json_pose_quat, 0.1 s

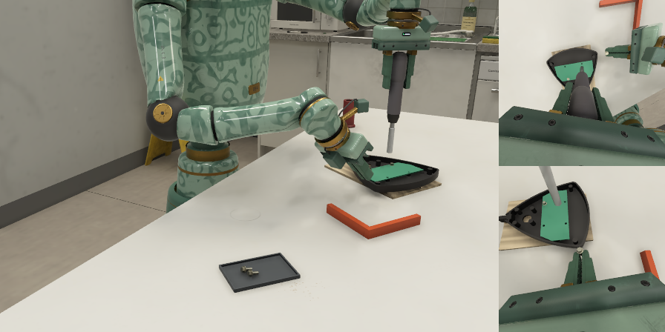R 496 -130 62, 38 56 -74, 89 -44 12, 4. L 520 -25 244, 0 0 -100, -80 -59 0, 35. Base. Camera 777 -1150 455, -46 82 -34, 87 49 0
{"right": {"position": [0.496, -0.130, 0.062], "rotation": [0.140, -0.781, -0.509, -0.334], "gripper": 0.004}, "left": {"position": [0.520, -0.025, 0.244], "rotation": [0.001, 0.893, -0.450, -0.002], "gripper": 0.035}, "base": [0.000, 0.000, 0.000]}

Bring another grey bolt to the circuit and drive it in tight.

{"right": {"position": [0.501, -0.082, 0.063], "rotation": [0.196, -0.776, -0.469, -0.373], "gripper": 0.000}, "left": {"position": [0.519, -0.025, 0.245], "rotation": [0.002, 0.893, -0.450, -0.001], "gripper": 0.024}}
